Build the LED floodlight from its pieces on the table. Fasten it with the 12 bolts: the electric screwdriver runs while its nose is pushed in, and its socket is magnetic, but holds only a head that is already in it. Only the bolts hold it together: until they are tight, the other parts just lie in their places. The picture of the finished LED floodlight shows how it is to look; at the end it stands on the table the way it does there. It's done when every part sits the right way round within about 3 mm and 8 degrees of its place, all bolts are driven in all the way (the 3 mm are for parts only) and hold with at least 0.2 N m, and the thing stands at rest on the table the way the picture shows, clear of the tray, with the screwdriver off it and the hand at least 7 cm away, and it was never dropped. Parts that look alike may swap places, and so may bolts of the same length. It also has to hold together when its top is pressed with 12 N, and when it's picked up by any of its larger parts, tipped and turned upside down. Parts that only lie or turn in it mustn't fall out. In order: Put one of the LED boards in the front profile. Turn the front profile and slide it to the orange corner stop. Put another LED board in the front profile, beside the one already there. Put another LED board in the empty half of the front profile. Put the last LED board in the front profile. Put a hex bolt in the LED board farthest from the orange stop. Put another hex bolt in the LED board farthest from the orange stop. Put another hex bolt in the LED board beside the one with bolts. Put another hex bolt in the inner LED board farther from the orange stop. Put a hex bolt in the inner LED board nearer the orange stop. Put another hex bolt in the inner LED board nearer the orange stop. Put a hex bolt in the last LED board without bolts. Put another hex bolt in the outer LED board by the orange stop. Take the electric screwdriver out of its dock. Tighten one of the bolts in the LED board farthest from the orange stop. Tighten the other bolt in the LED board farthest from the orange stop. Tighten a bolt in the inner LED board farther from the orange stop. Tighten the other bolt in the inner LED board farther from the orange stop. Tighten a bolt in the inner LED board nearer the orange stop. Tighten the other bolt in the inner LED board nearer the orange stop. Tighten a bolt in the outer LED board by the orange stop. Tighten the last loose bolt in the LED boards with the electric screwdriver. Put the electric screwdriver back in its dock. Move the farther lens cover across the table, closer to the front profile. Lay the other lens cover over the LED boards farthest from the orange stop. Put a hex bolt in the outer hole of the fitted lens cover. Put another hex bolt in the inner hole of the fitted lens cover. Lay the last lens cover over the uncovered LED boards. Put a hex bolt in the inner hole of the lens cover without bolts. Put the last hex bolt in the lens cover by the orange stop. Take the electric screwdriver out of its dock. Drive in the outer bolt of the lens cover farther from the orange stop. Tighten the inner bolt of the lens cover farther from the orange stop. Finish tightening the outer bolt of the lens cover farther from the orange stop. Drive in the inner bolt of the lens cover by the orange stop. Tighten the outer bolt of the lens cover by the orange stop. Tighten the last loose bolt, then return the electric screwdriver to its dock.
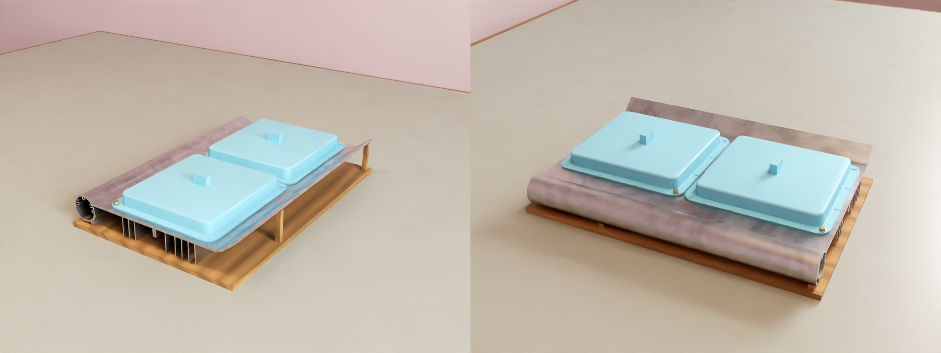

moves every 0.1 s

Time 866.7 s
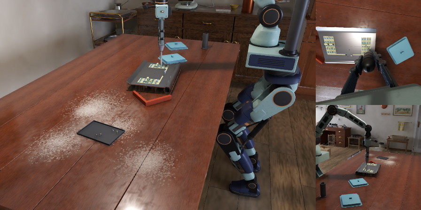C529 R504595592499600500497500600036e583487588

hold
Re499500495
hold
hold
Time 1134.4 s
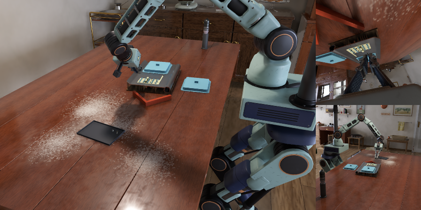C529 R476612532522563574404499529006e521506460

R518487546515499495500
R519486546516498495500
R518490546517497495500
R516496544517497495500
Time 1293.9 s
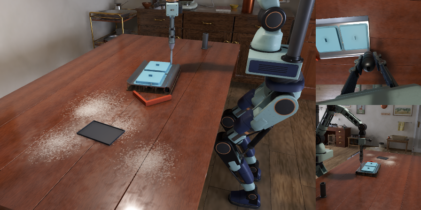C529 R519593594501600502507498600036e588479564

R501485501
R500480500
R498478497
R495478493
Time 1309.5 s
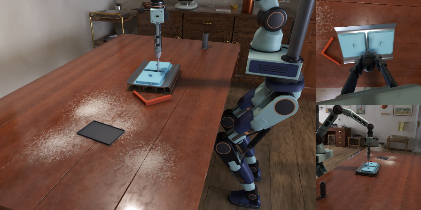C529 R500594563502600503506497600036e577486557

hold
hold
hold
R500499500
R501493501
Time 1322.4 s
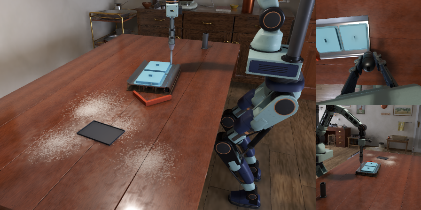C529 R519594595501600500507500600036e589480569

hold
hold
hold
hold
hold
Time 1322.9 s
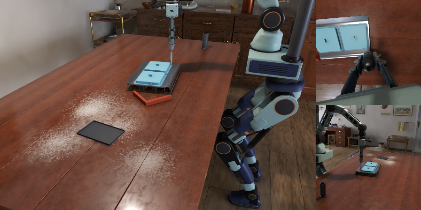C529 R519594595501600500507500600036e589480569

hold
hold
hold
hold
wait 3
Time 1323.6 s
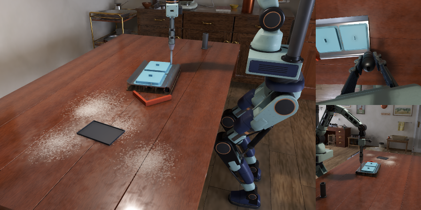C529 R519594595501600500507500600036e589480569

hold
hold
hold
hold
hold
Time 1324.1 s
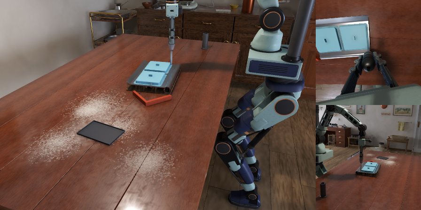C529 R519594595501600500507500600036e589480569

hold
hold
R500499500
R500493501
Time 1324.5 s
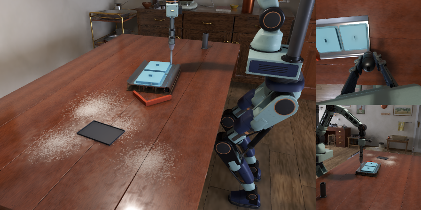C529 R519594595501600500507500600036e589480569

R500487500
R500481500501500501500
R499478496
R498478491
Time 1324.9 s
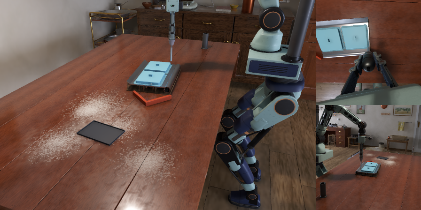C529 R519587595500600501507499600036e592478568

R494478478
R490480464500500499500
R488487455
R488495451
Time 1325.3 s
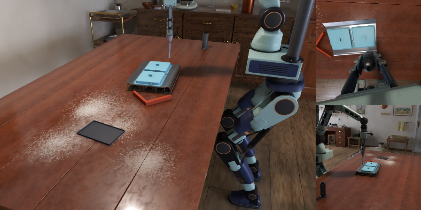C529 R514579581501600501507499600036e593477563

R489503450499500500500
R489509452
R491514463
R494517477
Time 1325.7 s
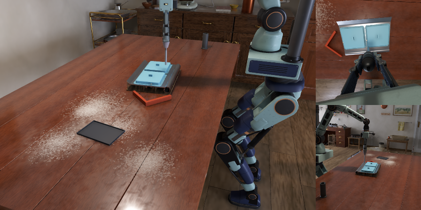C529 R509583561502600501507499600036e589479558

R497516489
R499512497499500500500
R500507500
hold
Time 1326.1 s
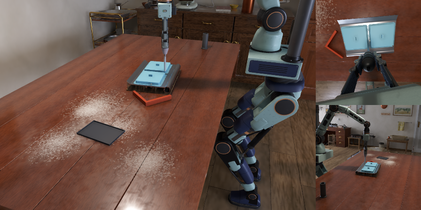C529 R508589559502600500507500600036e586480558

hold
hold
hold
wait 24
R504500498501500502500
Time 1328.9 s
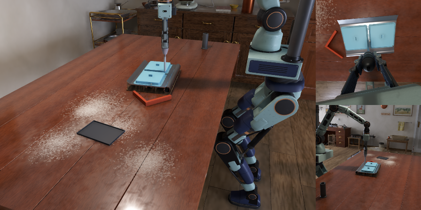C529 R508589559501600500507500600036e586480558

R510501495503500505500
R514501493505500507500
R514501493506500507500
R510502494504500504500
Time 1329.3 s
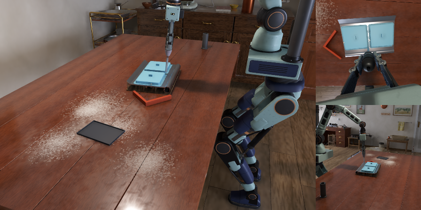C529 R513590555491599508507493599036e594476555

R505504497502500502500
R501504500500500500500
hold
hold
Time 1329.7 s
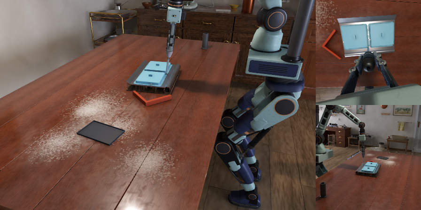C529 R514592555491599508507493599036e595476554

hold
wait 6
R500499500500500501500
hold
hold
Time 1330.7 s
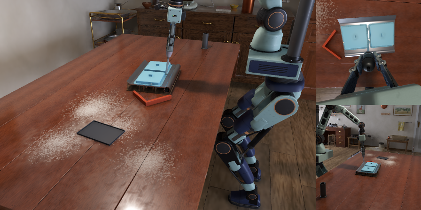C529 R514592555490599508507493599036e595476554

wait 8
R500500500
R500501500
R500501500
R500501500
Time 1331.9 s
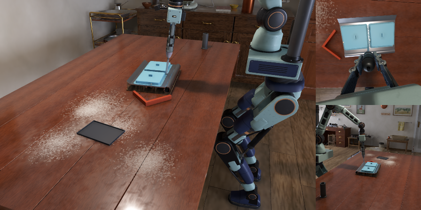C529 R514592555490599508507493599036e595476554

R500501500
R500501500
hold
hold
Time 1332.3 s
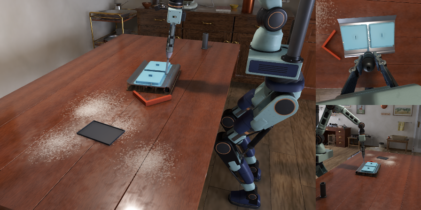C529 R514592555490599508507492599036e595476554

R500501500
hold
hold
hold
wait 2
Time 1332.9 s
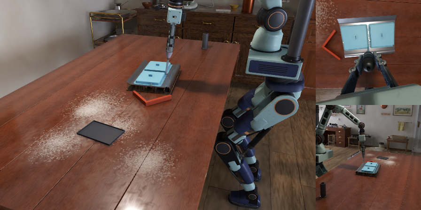C529 R514592555490599508507492599036e595476554

hold
hold
hold
hold
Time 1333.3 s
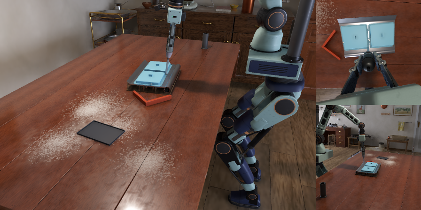C529 R514592555490599508507492599036e595476554

R500501500500498500500
R500501500501491499500
R500501500502484498500
R501501500502482498500
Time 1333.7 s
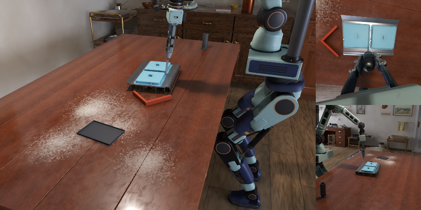C529 R514593555489599509491490599036e595476555

R501500501502483498500
R501500501501490498500
hold
hold
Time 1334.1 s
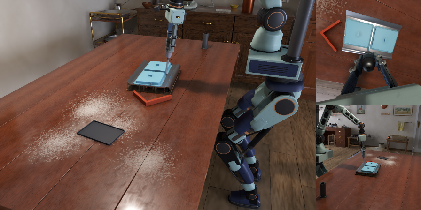C529 R514592555489599509478489597036e595476555

R500501500
hold
hold
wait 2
R500501500500499499500
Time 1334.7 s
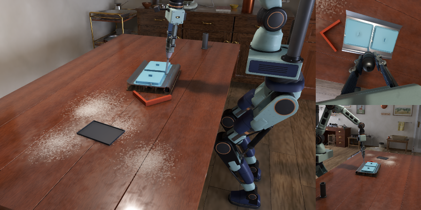C529 R514592555489599509478489597036e595476555

R500501500501493499500
R500500500502485498500
R500500501502482498500
R500501501502481498500
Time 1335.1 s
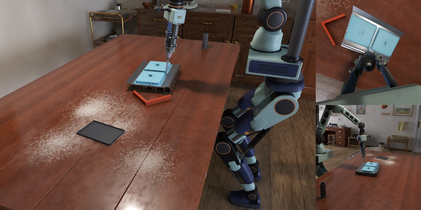C529 R514592555489599509457488590036e595476556

R500501500502481498500
R499501500502482498500
R499501500502488498500
hold
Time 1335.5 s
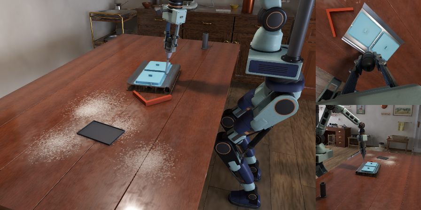C529 R513592555490599509439487578036e595476557

hold
hold
hold
hold
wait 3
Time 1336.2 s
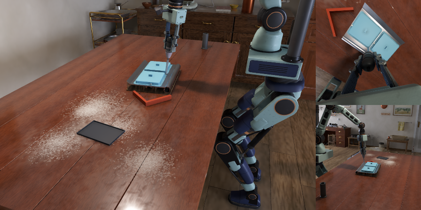C529 R513592555490599509439487578036e595476557

R499500502500496499500
R498500504499488497500
R496500505499483496500
R496500505499482496500
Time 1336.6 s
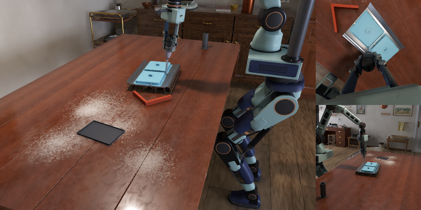C529 R512592556492599506427490568036e593477559

R495500504499482495500
R495500504499482495500
R495500504499482496500
R495500503499482496500
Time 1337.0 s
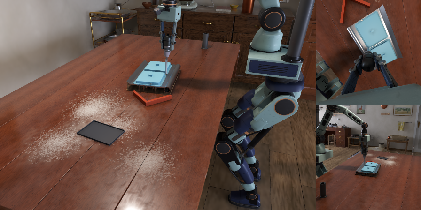C529 R510592558497600502412496548036e589479563

R496500502499487497500
hold
R500501500500499500500
hold
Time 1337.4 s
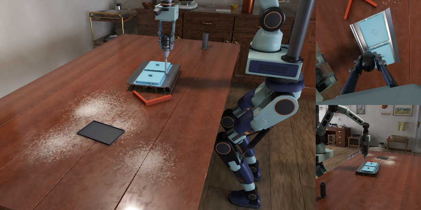C529 R509592559500600501406500534036e587480564

hold
hold
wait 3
R500500500501497500500
R499501500501489500500
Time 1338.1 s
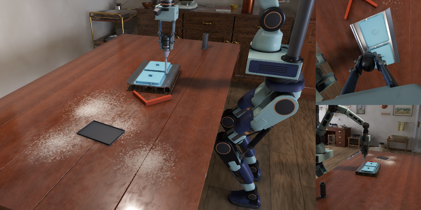C529 R509592559500600501406500534036e587480564

R499501500500484500500
R499500501500482500500
R500500500501482500500
R500501500501482500500
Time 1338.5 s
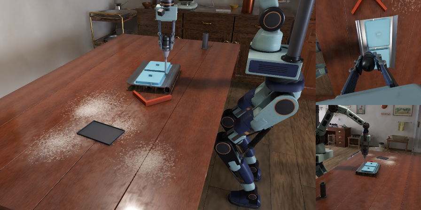C529 R509592559500600501400500507036e587480566

R500501500500481500500
R499501500500481500500
R499501500500486500500
R500501500500493500500
